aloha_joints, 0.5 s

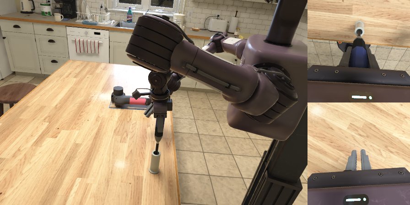R joints 83 58 -114 112 -27 -17 -104, 507 -147 127, 44 37 -82, 78 -61 14, 10. L joints 116 29 -116 121 -66 19 20, 365 81 242, -11 -4 -99, 35 -94 0, 32. Torso joints 774. Base. Camera 182 749 725, 27 -83 -48, -93 -36 9
[2.020, 0.510, -2.021, 2.109, -1.147, 0.326, 0.348, 0.29, 1.454, 1.020, -1.988, 1.948, -0.468, -0.305, -1.814, 0.09, 0.774, 0.000, 0.000, 0.000]

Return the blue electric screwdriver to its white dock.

[1.894, 0.473, -2.090, 2.063, -1.083, 0.186, 0.322, 0.00, 1.454, 1.021, -1.989, 1.950, -0.467, -0.305, -1.815, 0.09, 0.775, 0.000, 0.000, 0.000]
